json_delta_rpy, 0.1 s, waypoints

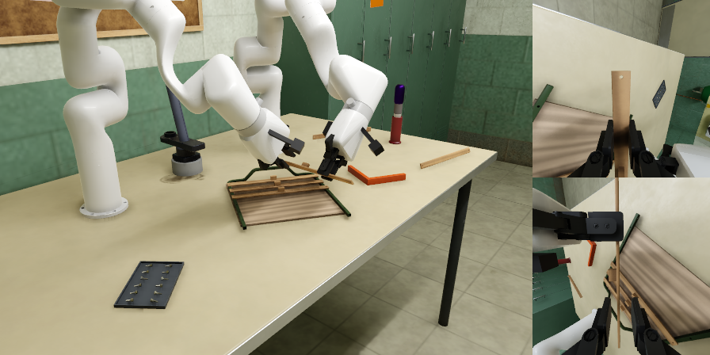R 457 -39 163, 1 70 -71, 0 -71 -70, 26. L 555 17 138, 0 -71 -71, 3 -71 70, 18. Camera 1127 -812 512, -64 68 -37, 73 68 -2

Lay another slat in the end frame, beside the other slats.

{"right": {"position": {"x": 7.8, "y": -38.4, "z": 16.2}, "rotation": {"roll": 0.1, "pitch": 0.4, "yaw": 0.4}}, "left": {"position": {"x": -3.2, "y": 1.8, "z": -1.4}, "rotation": {"roll": 0.9, "pitch": 1.1, "yaw": 1.3}, "grip": 0.00}}
